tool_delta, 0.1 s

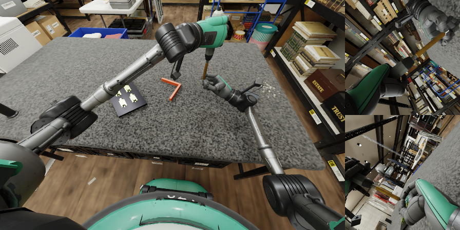R 117 344 403, -96 -25 -14, -14 -3 99, 0, tips 18 41 106, 19 53 107, 7 45 62, -11 43 56, -22 42 51. L 129 175 464, 18 5 98, -98 -10 18, 0, tips 34 -64 103, 20 -40 66, 6 -39 66, -9 -35 61, -22 -33 58. Base. Camera 509, -1 83 55, 100 1 0

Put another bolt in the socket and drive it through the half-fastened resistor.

R501501500t501503498i501496498m500500501r500500500l501500500 L500500500500500500500t500499499i501492492m500492494r499493492l501493489 B500500500
